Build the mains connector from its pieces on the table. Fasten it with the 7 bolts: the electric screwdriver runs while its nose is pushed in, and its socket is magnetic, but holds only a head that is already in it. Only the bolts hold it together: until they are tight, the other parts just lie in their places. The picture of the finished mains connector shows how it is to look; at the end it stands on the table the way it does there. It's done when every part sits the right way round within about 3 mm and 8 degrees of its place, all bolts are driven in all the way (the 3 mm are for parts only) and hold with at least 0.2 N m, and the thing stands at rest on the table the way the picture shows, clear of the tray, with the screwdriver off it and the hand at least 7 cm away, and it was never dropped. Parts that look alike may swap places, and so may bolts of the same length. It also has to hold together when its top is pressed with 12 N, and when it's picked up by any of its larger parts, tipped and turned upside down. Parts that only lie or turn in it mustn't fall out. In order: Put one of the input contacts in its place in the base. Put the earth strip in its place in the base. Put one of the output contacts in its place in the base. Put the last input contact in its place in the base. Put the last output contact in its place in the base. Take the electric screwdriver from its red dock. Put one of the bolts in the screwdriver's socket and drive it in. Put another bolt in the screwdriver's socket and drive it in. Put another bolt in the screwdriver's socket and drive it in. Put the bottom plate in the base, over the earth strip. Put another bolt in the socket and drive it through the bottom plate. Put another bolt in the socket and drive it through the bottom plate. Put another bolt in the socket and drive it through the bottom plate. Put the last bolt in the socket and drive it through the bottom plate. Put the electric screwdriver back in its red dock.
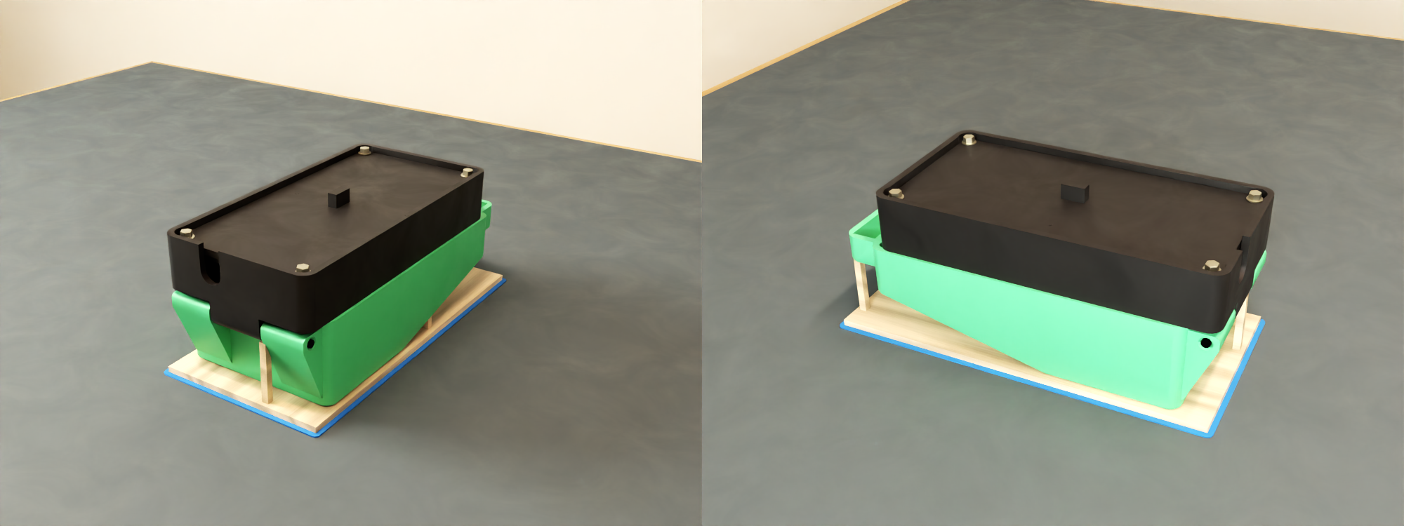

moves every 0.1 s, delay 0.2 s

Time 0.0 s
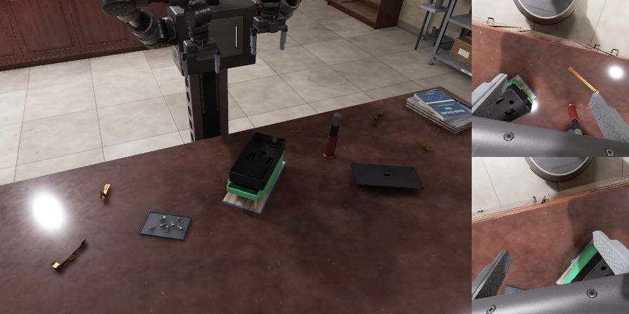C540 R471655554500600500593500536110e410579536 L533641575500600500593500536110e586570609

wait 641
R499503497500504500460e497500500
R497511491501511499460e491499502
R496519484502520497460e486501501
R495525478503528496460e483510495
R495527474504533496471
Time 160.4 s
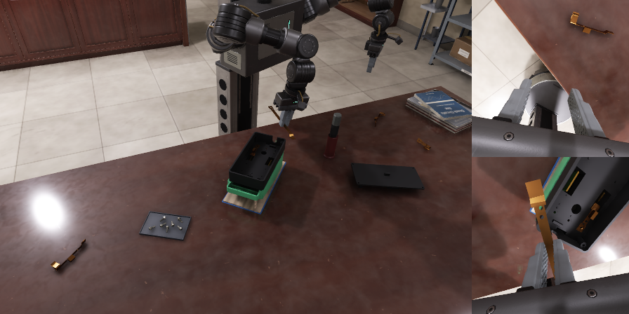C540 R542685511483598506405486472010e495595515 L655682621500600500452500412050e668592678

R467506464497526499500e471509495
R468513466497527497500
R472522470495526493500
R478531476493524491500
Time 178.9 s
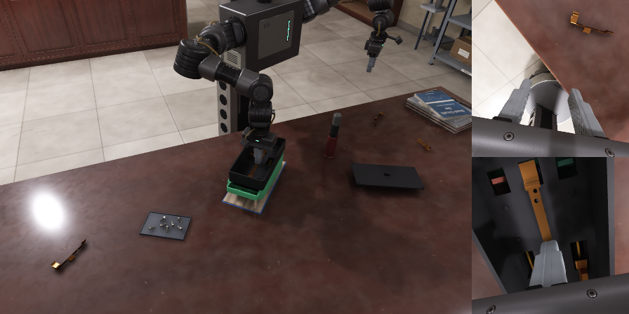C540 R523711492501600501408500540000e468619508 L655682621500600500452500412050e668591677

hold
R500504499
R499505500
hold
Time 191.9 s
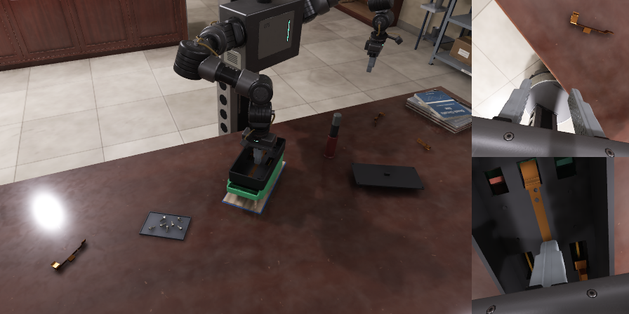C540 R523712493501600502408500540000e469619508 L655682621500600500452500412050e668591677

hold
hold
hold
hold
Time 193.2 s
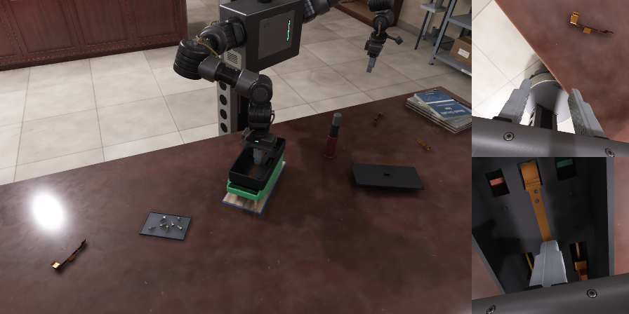C540 R522710492501600502408500540000e467618509 L655682621500600500452500412050e668591677

R500475502500500500534
R500484501
R500492500
hold
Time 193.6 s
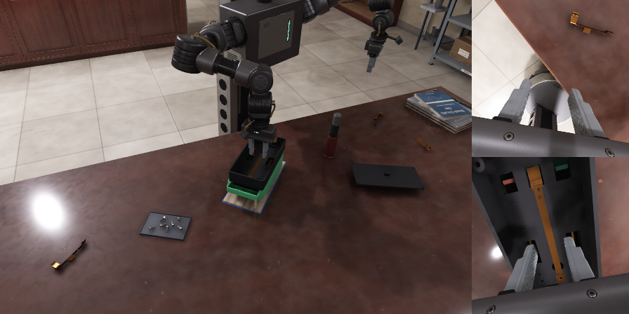C540 R522701493501600502408500539050e466614510 L655682621500600500452500412050e668591677

hold
hold
hold
hold
hold
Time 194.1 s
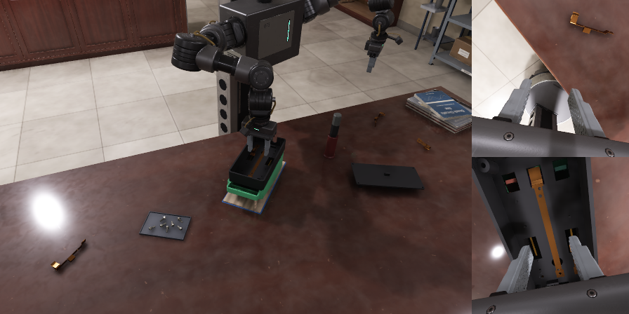C540 R522699492501600502408500540050e466614510 L655682621500600500452500412050e668591677

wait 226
L500504497500497499500
L501511490499491498500
L502519482497482497500
L503524477496474496500
L502527475494469495500
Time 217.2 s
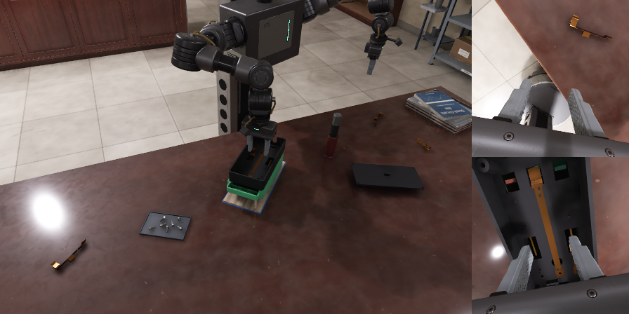C540 R522699493501600502408500540050e466614510 L656686617502600499463499407050e669593673

L502526476493467495500e501514474
L502524478492466495500
L503523479492466496500
L503523479491466496500
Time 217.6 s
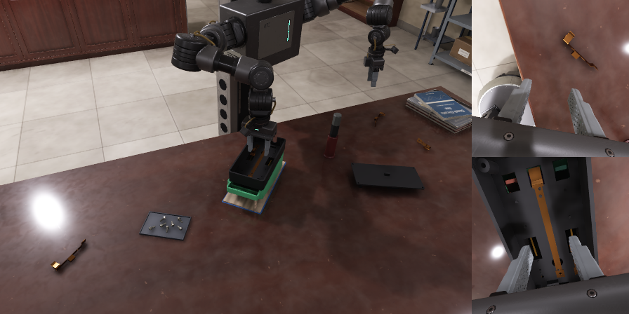C540 R522699492501600502408500540050e466614510 L657696608511599493506492400050e669599663

L504522480490466497500
L504522480489466497500
L503523480488467498500e498518478
L503526479488469498500
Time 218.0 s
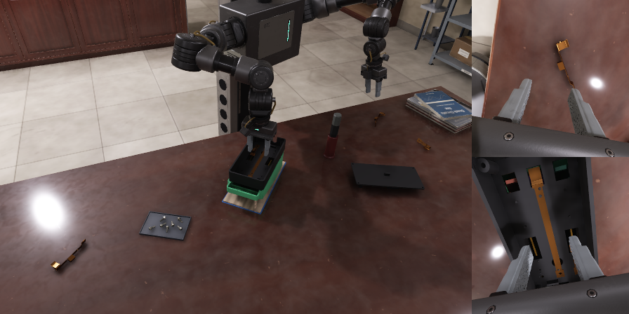C540 R522700492501600502408500540050e466614510 L658706599520597488550479416050e669607654

L504528478489472499500
L505527481491478499500
L505524487495487500500
L505517494
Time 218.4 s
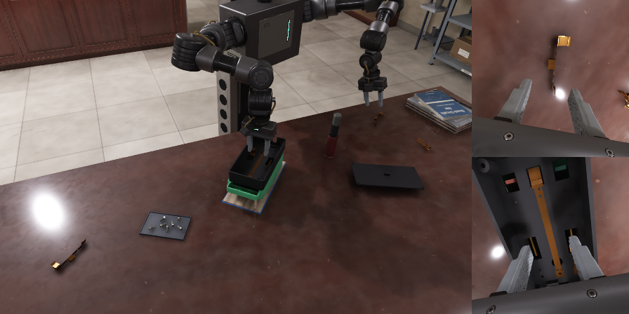C540 R522700492501600502408500540050e466614510 L660716591527595483577468445050e668616645

L503508498499500500500
hold
hold
hold
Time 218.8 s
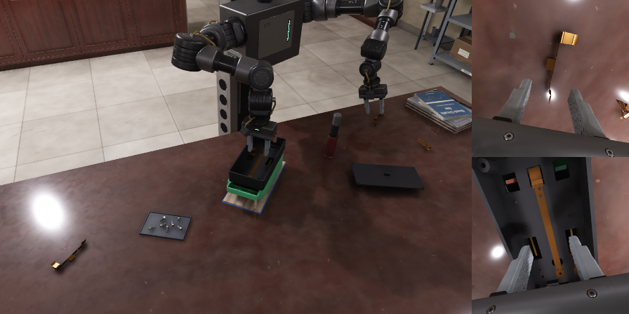C540 R522699493501600502408500540050e466614510 L661721589528594482579467448050e669620644

hold
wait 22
L500501500500500500464
L502508497500499500500
L505516493500498500500
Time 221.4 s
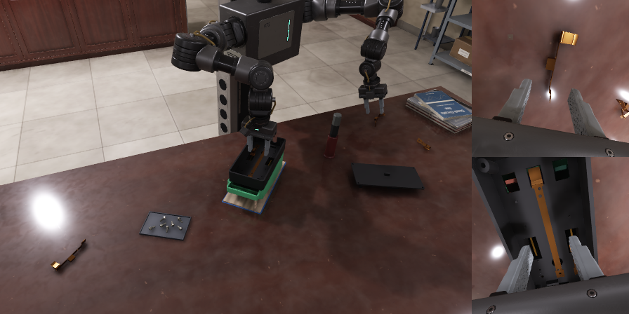C540 R522699492501600502408500540050e466614510 L661721589528594482579467448050e669620644

L505520492500497500500
L505518494e497511491
L504514497500498500500
L503510498
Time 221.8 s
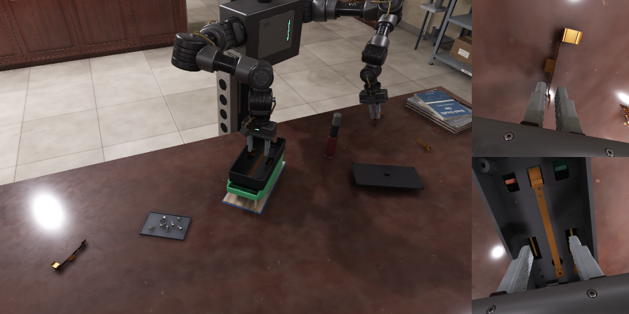C540 R522700492501600502408500540050e466614510 L663728587528594483580467451014e668625641

hold
L501502500
hold
L500500500500500500486
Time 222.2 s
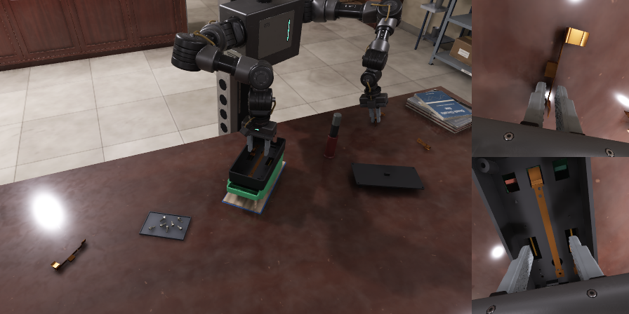C540 R522699492501600502408500540050e466614510 L663730586528594483581467452014e668627640

hold
hold
hold
L500497500
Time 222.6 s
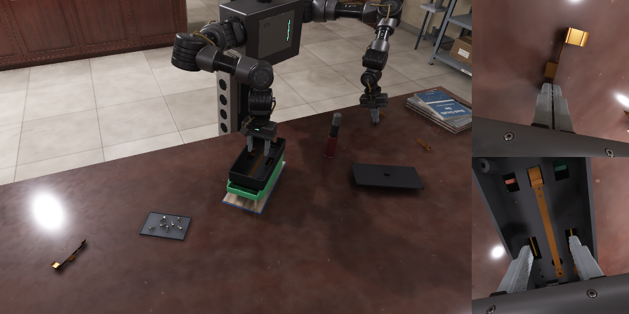C540 R522700492501600502408500540050e466614510 L664730586528594483581467452000e668627640

L500493500
L501486500
L501480501
L501479501
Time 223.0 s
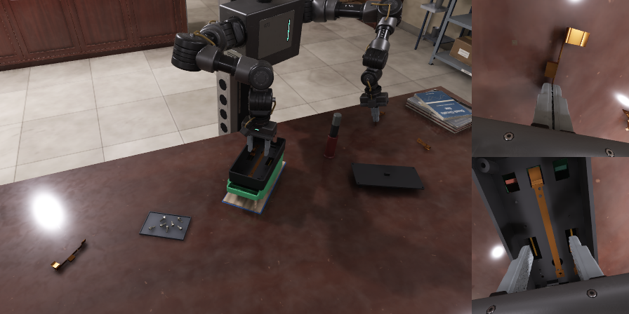C540 R522700492501600502408500540050e466614510 L664728586528594483581467451000e668625640

L500482501
L500488500
hold
hold
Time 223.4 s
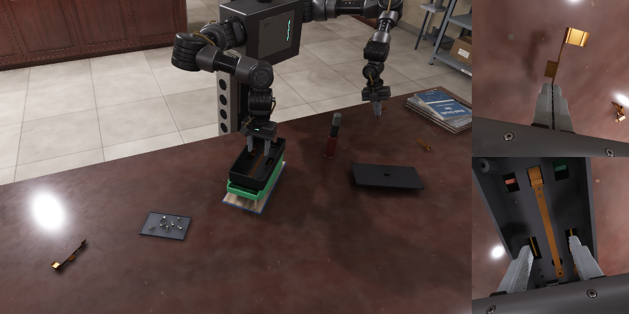C540 R522699493501600502408500540050e466614510 L664721586529594483581467452000e668620642

hold
hold
hold
hold
L500499500
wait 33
R502498501500500500490 L498499499499499501500
R507494505500498499500 L492495495497498503500
R516489512501496498500 L486490491495496507500
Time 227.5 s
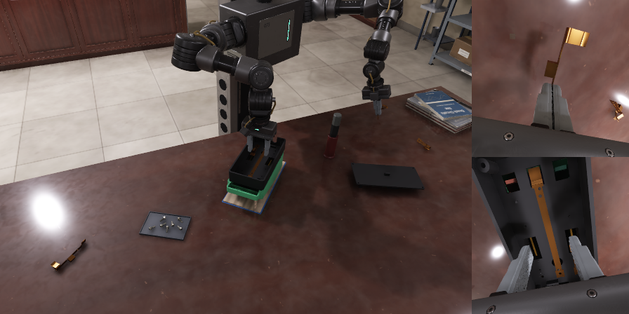C540 R522699492501600502408500540050e466614510 L664720586528594483581467452000e668620642

R527485520501494497500e513489500 L482485487494493511500
R536484526501491496500 L480483484492491514500
R541485529502488494500 L479483482491489516500
R542486531502486493500 L477484482491488518500e506500513
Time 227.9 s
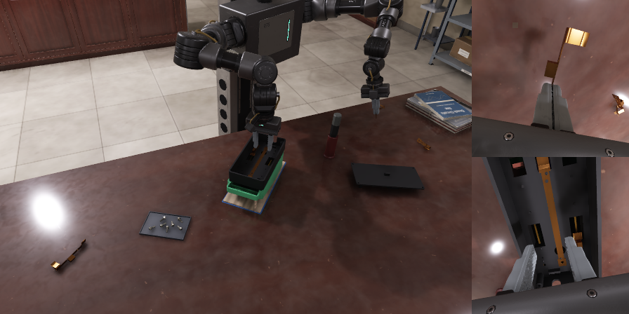C540 R530695498504600503406503534040e471610510 L658716582519596479587473460000e669619645

R541487531502485492500 L477484482492488520500
R540487531502485491500e518491501 L477483483492488521500
R541487530501484491500 L478484484493488522500
R542487530501483490500 L478485485494488522500
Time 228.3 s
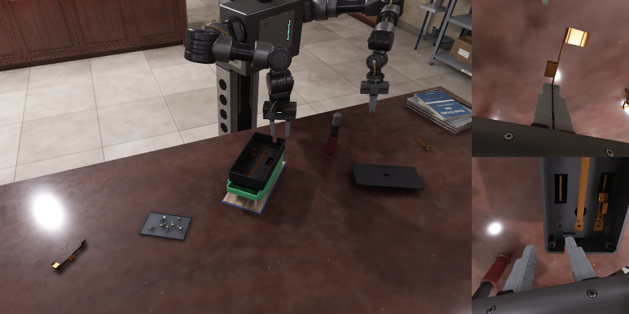C540 R546690510512599507402511515040e479607510 L649710575500595469597493477000e671620650

R542488530500483490500 L478485485495488523500
R541488529500483490500 L478485485496488523500
R540487530500483489500 L478484484497489524500
R540486530499484489500e521495503 L479484484498490524500
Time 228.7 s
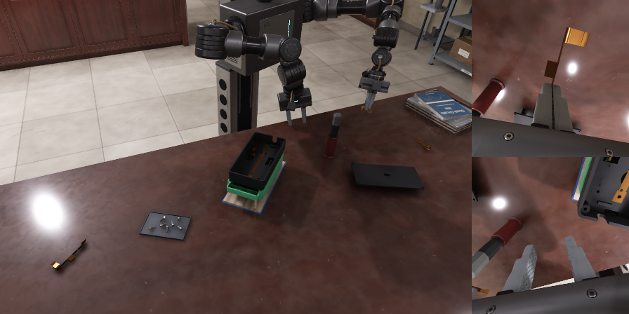C540 R563685522523597511403524493040e488605510 L640703569477589460597522494000e674626654

R541485530498484489500 L480483484499490524500
R542484530498485490500 L479482485500491524500e502514502
R542486530498486490500 L478481485501491524500
R542488529498487490500 L477481484501493524500
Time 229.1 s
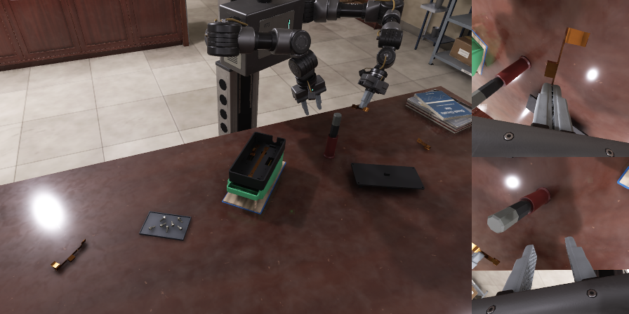C540 R579679534533593516412537471040e497603511 L632697562456577453585552507000e675632656

R542490530498487491500 L477481483502494523500
R541492530498489492500e533497509 L479482484502495521500
R537495527498492493500 L482483485502496517500
R530499522498494495500 L484486488502497514500
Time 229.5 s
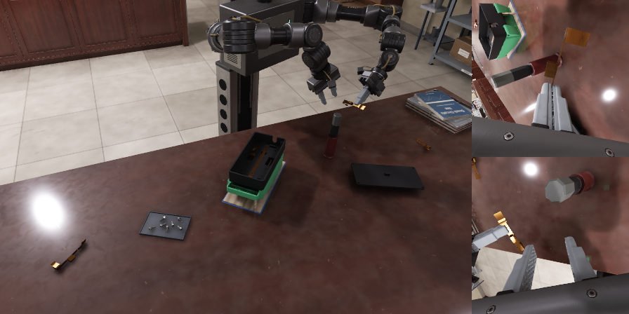C540 R596674546541589520424546454040e510602514 L623689556439561450563576516000e674639654

R520505515499497497500 L486487489502497511500
R511510508 L488491492501498508500
R504508503 L494495495
L498498499500500501500
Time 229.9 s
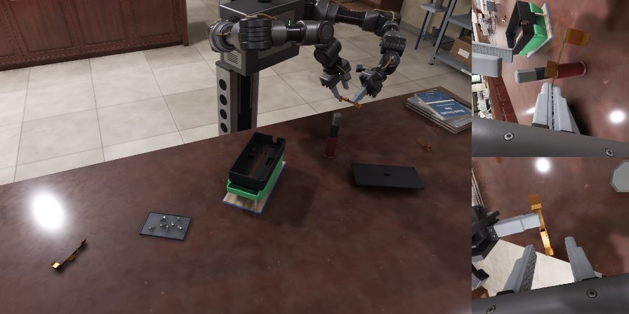C540 R607675554545587521430549448040e519604516 L617684551431550448547586521000e673643651

hold
hold
hold
hold
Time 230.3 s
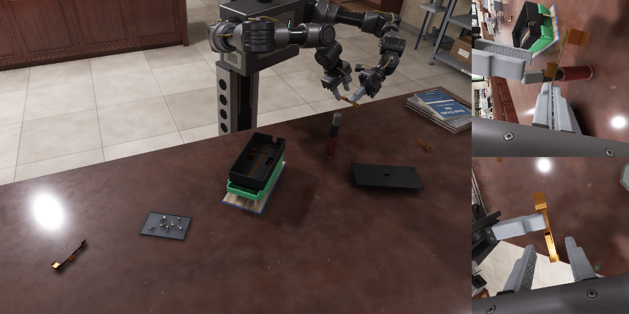C540 R608676555545587521430549448040e519604516 L616683551430549448545587521000e673643651

hold
L500500500
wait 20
R502503501500500500482
R506508503
R508513504500501499500
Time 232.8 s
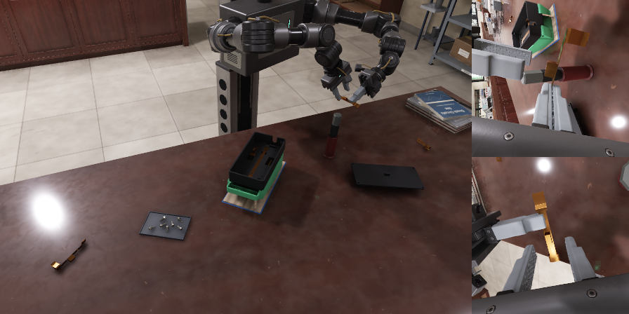C540 R608676554545587521430549448040e520604516 L616683550430549448545587521000e673643651

R508512504
R506510503499501499500
R504508502
R503507502
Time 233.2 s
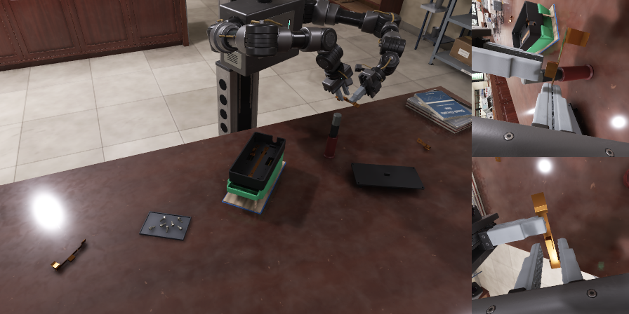C540 R611681556546586521430550449022e523608517 L616683550430549448545587521000e673643651

hold
hold
hold
R499499500500500500478
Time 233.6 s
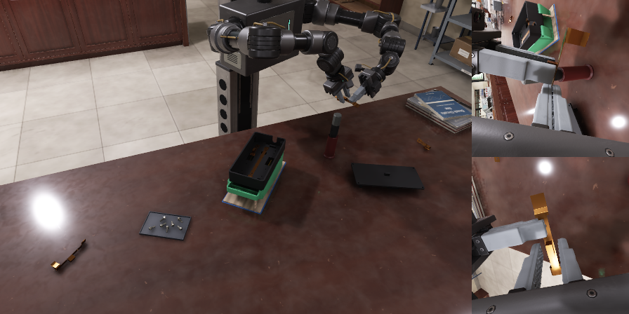C540 R612683556546586520430550449022e525609517 L616683550430549448545587521000e673643651

hold
hold
hold
hold
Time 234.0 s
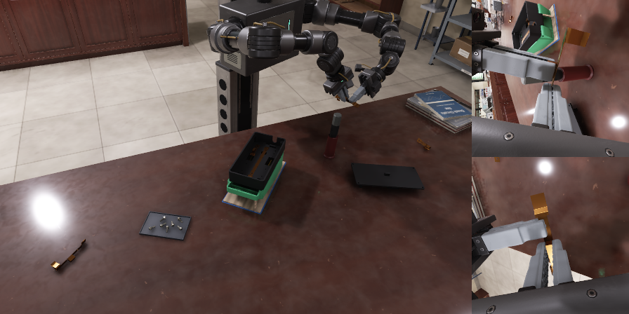C540 R612683556546586520430550449007e524609517 L616683550430549448545587521000e673643651

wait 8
L500500500500500500516
hold
hold
hold
hold
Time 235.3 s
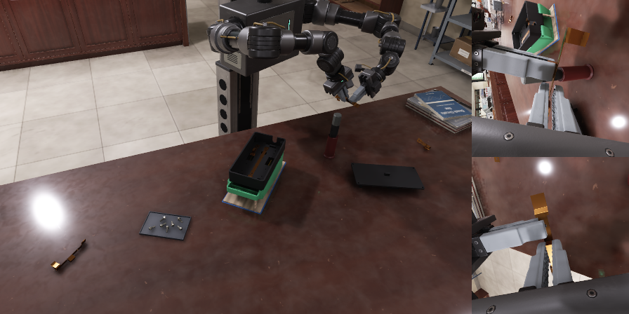C540 R612683556546586520430550449007e524609517 L616683550430549448545587521016e673643651

L503497502
L507495505
L512491509
L514489512e505490514
L515488512
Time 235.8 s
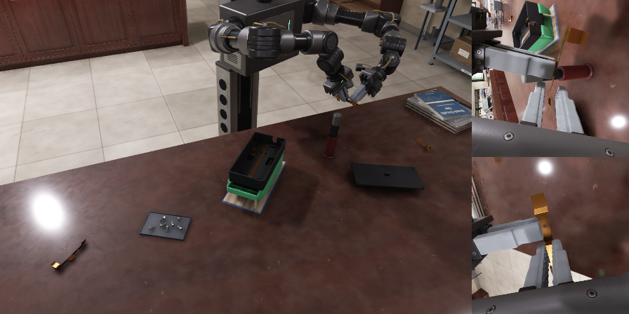C540 R612683556546586520430550449007e524609517 L618682552430549448545587521016e674642653

L512490510
L508494506
hold
hold
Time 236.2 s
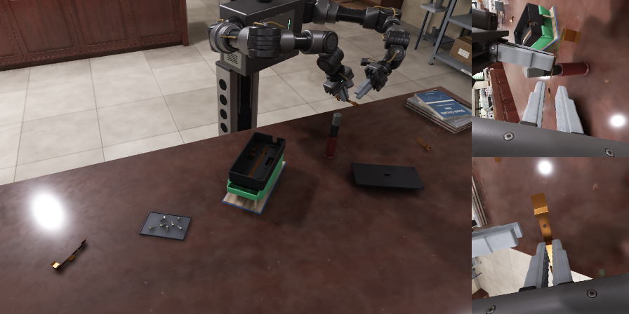C540 R612683556546586520430550449007e524609517 L623678556430549448545587521016e676639658

hold
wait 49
L500499501500500500534
R493495496500501500500 L504498507499501498500
R484488490501502501500 L509497514497504494500
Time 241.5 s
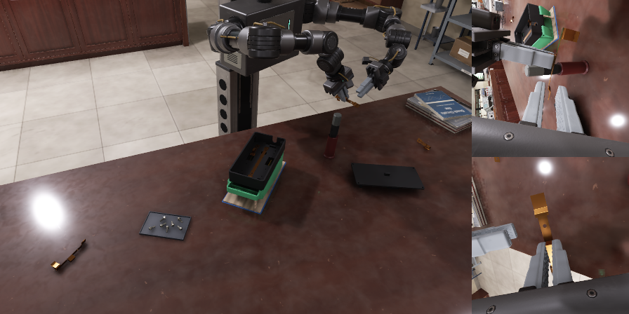C540 R612683556546586520430550449007e524609517 L623678556430549448545587521016e676639658

R473479483501504503500 L513499523493508487500
R466473479502506505500e466478497 L514502527490512481500
R461470477502508507500 L514505529489516478500
R458470477502510508500 L513505528489518477500e501474514
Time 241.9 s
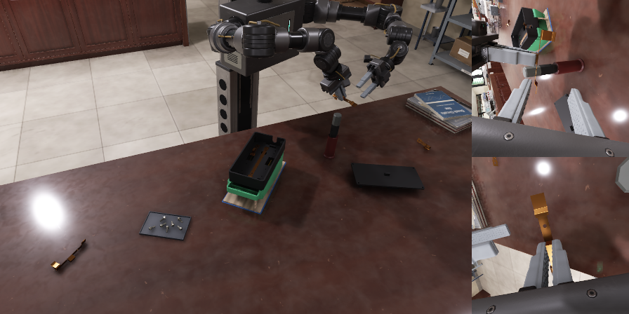C540 R604677551545587519427548452007e515604515 L627677562432554450557582512050e677634664

R457470476502511508500 L513505526489519477500
R459471476502511508500 L511505524489520477500
R460471475503512509500 L510505523490521477500
R460473474502513510500e470480506 L510506522491522477500
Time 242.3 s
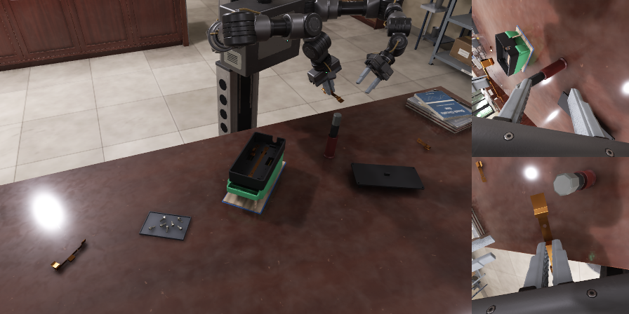C540 R588666542539591516417542464007e499596515 L633679573440567456578560483050e678625669

R458477470502514510500 L510506521492523478500
R456483467501514510500 L510505521492523479500
R456493464501514510500 L509505521493524480500
R458502462501514510500e477491506 L509505521494525480500
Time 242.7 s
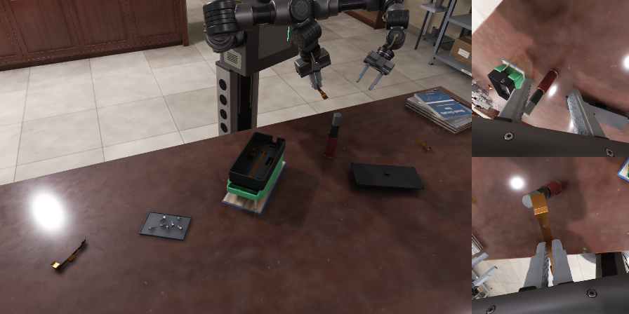C540 R572656531530594513407532481007e487590517 L637682582450578463582530452050e677617671

R462513461500515509500 L510505520496526481500
R465520461499515509500e487501501 L510504520496526481500
R467527461499515509500 L511504521497527482500e494480500
R469530462499514508500 L511505521497527483500
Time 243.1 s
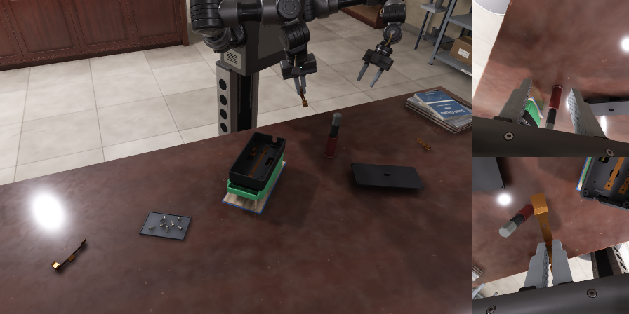C540 R556657516521597509402521500007e479589518 L641684590461588472565505425050e675610672

R470533464499513508500 L510505521499528484500
R470535465498513508500 L510505522499528484500
R470536464498513507500 L510504522500529485500
R471536465498512506500 L511505523501528486500e494485499
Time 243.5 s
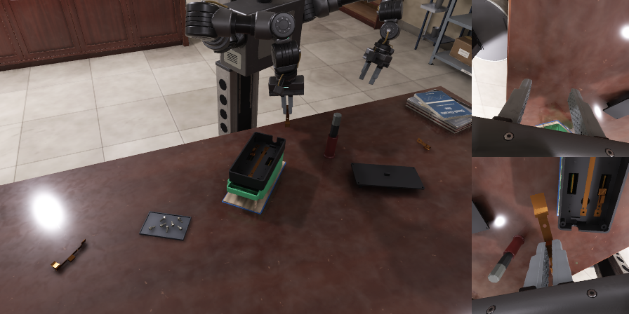C540 R544670502511599505402510519007e477595515 L645685599473595481532490406050e673604672

R473537466498511505500 L511505524503529486500
R475539467497509505500e500518493 L512505525503529487500
R480541474498507504500 L513505527504528488500
R487539484498505503500 L514505527504526490500
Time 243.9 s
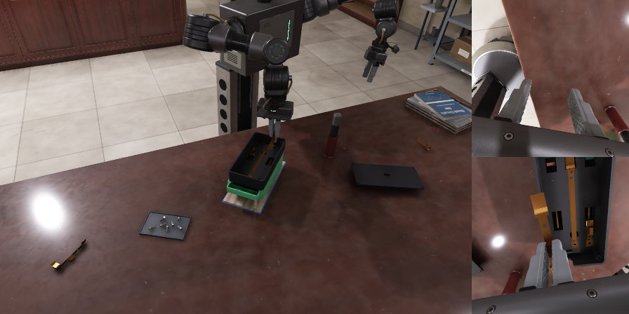C540 R533684488503600502406502534007e476603511 L649687608487599491490489401050e671599673

R494534493 L513504526504522492500
R498527498499501500500 L510503522504517494500
R501516500 L505502514503510496500
hold
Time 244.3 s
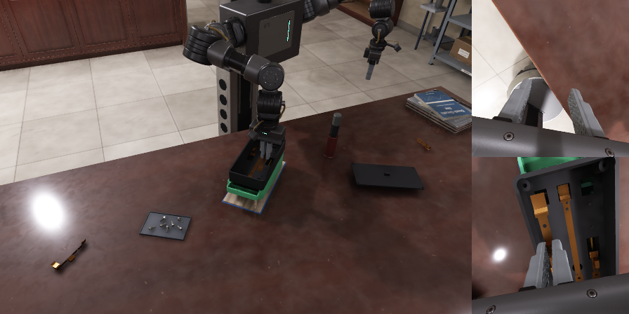C540 R528699482500600500408500540007e477610509 L654689618498600498457497410050e671597675

hold
R500499500
L500500500
hold
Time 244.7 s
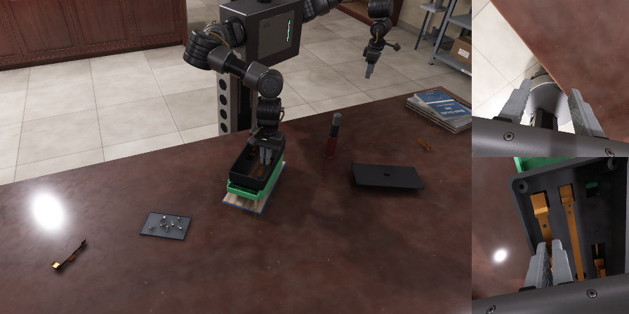C540 R528702482500600500408500540007e477611509 L655690621500600500452500412050e670597675

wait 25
R500501500
R500504500
R500506500
R500506500
R500506500
